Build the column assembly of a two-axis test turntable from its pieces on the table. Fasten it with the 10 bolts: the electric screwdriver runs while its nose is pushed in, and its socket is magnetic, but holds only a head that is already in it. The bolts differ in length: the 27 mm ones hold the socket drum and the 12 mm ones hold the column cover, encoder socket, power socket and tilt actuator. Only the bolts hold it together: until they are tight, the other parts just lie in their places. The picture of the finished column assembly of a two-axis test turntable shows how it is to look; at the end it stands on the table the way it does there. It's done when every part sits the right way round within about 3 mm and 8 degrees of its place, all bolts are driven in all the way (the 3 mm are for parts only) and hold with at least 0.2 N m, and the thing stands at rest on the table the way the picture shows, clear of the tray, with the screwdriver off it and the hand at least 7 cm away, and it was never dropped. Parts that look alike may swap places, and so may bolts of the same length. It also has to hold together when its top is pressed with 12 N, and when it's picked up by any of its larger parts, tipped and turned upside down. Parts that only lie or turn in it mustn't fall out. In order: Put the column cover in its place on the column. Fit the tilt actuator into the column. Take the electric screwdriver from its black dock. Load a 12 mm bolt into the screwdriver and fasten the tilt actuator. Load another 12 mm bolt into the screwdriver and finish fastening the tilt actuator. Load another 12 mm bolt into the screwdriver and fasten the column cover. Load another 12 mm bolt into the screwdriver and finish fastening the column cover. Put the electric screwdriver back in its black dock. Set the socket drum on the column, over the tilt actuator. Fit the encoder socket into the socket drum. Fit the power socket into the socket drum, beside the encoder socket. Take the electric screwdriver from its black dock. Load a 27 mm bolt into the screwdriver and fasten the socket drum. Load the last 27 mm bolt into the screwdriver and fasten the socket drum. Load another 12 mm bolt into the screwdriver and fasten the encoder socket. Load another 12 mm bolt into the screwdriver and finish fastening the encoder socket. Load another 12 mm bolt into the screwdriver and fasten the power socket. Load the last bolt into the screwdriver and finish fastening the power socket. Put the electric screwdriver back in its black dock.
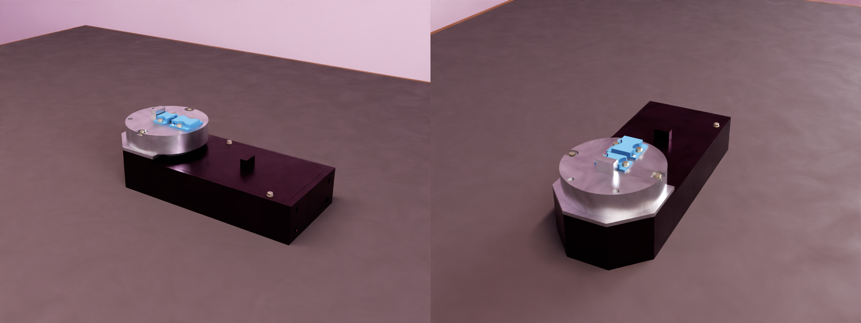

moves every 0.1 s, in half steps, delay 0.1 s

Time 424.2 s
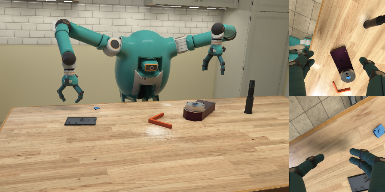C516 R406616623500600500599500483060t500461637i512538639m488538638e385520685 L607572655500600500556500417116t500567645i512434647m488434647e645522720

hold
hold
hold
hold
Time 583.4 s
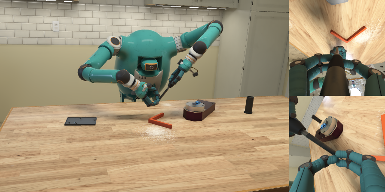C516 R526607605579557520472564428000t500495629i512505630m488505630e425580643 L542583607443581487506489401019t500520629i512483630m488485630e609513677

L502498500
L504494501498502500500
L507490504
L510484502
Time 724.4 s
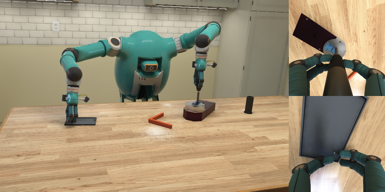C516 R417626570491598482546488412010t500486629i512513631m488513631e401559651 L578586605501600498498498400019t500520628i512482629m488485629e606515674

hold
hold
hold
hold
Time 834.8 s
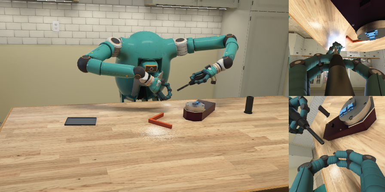C516 R545607634579557520473564428000t500495628i512505629m488505629e426567637 L576588641415547474530500404019t500520629i512483630m488486630e648535723

L473516492517490506500
L481512494509494504500e496498483
L488508497
L493502496500498500500t500487493
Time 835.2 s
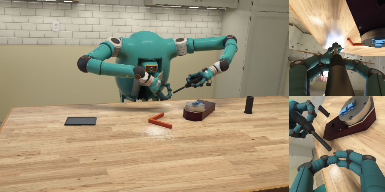C516 R545607634579557520472564428000t500495628i512505629m488505629e426566637 L571592639415546473536513407019t500520629i512483630m488486630e647536719

L494504499
L496500499
R498498500 L498500500
L498498500500500498500
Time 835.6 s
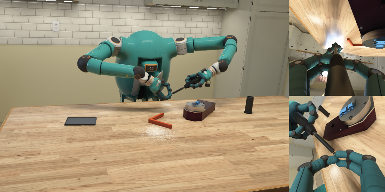C516 R545607634579557521473564428000t500495628i512505629m488505629e426566637 L570592639415546473537513408019t500520629i512483630m488486630e647536718

R500500500 L496496499
L492492498503500495500
L490486498504500489500
L486478497505502478500
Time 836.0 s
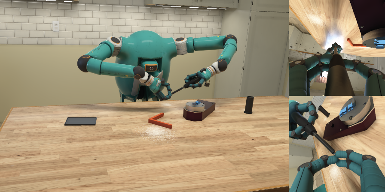C516 R545607634579557521472564428000t500495628i512505629m488505629e426566637 L569592639416548473537513408019t500520629i512483630m488486630e647535717

L482476496508500471500
L480474496513496470500
L479476493513496470500
L481476494503506466500
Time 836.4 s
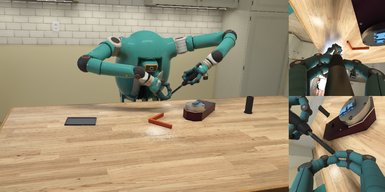C516 R545607634579557521473564428000t500495628i512505629m488505629e426566637 L565587638427564476540511409019t500520629i512483630m488486630e643527713

L480480496497512467500
L482486496503500476500
L488490497512488484500
L494494499508494491500
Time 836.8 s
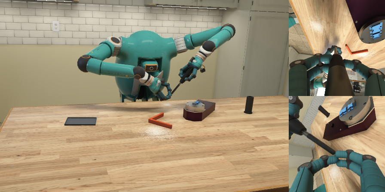C516 R545607634579557521473564428000t500495628i512505629m488505629e426566637 L561584637443579480539505408019t500520629i512483630m488486630e638518707

L498498500501502496500
L502496500498504500500
L504492501m500507497
L506490501
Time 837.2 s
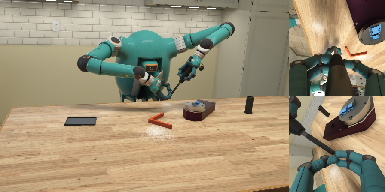C516 R545607634579557521473564428000t500495628i512505629m488505629e426566637 L561583637447582481541505409019t500520629i512483630m488486630e636516705

L508486502
L514480503
L513478505
Rm500499500 L507486504
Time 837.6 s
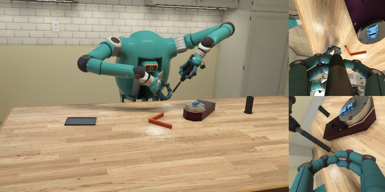C516 R545607634579557521473564428000t500495628i512505629m488505629e426566637 L563580637446582481541505409019t500520629i512483630m488486630e637515707

L496504499
L495508497
hold
hold
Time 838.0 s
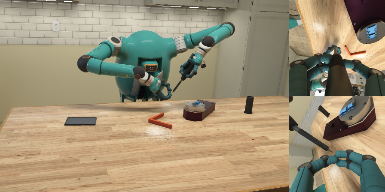C516 R545607634579557521472564428000t500495628i512505629m488505630e426566637 L563580637446582481541505409019t500520629i512483630m488486630e637515707

hold
hold
L504496501
L507494504500498500500
L505494503
